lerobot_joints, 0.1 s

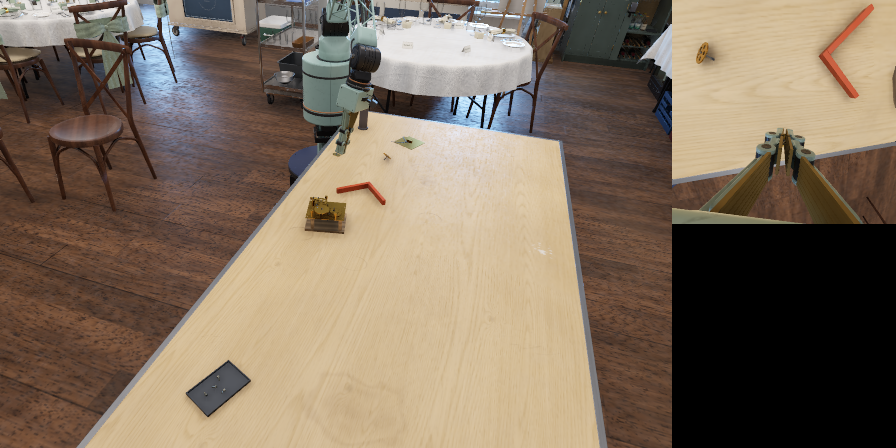R joints 89 53 77 -17 48 -40, -27 -953 82, -22 -6 -97, -58 -79 18, 3. Torso joints 57. Base. Camera -211 -2501 867, 9 80 -59, 100 -9 2
{"j1.pos": 88.9, "j2.pos": 53.0, "j3.pos": 76.9, "j4.pos": -16.9, "j5.pos": 48.1, "j6.pos": -40.4, "grip.pos": 2, "t1.pos": 56.8, "forward.pos": 0.0, "left.pos": 0.0, "turn_left.pos": 0.0}

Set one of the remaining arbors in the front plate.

{"j1.pos": 90.8, "j2.pos": 51.6, "j3.pos": 78.9, "j4.pos": -16.8, "j5.pos": 47.2, "j6.pos": -42.1, "grip.pos": 0, "t1.pos": 56.9, "forward.pos": 0.0, "left.pos": -0.1, "turn_left.pos": 0.0}
